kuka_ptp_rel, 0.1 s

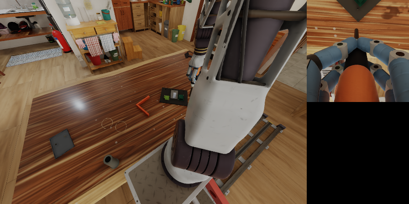R joints 48 17 119 -8 50 45, 550 -334 994, -14 0 -99, 4 -100 -1, 0, tips 19 -7 145, 18 6 146, -18 8 146, -18 -11 145. Torso joints 410. Base. Head -34 50. Camera 275 147 1377, 53 -36 -77, -56 -83 0

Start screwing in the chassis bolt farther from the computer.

PTP_REL {A1 -4.35, A2 2.94, A3 -2.97, A4 -3.33, A5 1.78, A6 4.76}
GRIP(0.3)
